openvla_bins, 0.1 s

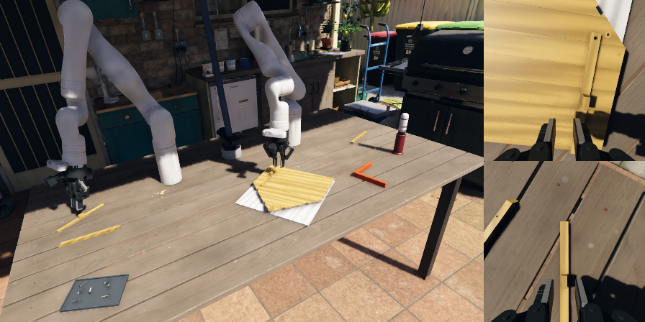R -600 149 1045, -9 97 24, -84 -21 51, 24. L 152 2 1184, 5 88 47, -91 -14 38, 20. Camera 641, -7 -88 -46

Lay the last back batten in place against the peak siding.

128 131 130 125 127 130 72 139 126 129 129 118 125 59
